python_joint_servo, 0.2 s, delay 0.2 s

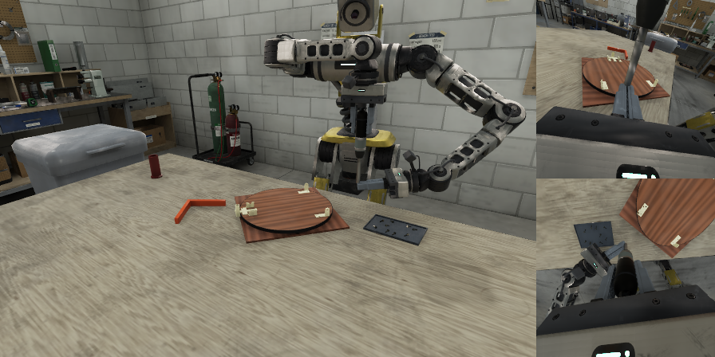R joints 99 -7 -90 76 -81 90 -97, 394 118 271, 0 1 -100, 0 -100 -1, 31. L joints 20 58 -58 97 -16 37 -123, 391 130 100, 31 -94 -15, -95 -31 0, 1. Torso joints 434. Base. Camera 1280 328 481, -80 -47 -37, -49 87 -4
right.servo_j([1.727, -0.120, -1.579, 1.332, -1.416, 1.576, -1.691])
right.gripper.move(0.031)
left.servo_j([0.341, 1.019, -1.018, 1.692, -0.278, 0.648, -2.143])
left.gripper.move(0.001)
torso.move(0.434)
base.move(0.000, 0.000, 0.000)

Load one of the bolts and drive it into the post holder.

right.servo_j([1.725, -0.120, -1.579, 1.331, -1.415, 1.575, -1.692])
right.gripper.move(0.021)
left.servo_j([0.334, 1.015, -1.010, 1.687, -0.272, 0.657, -2.155])
left.gripper.move(0.016)
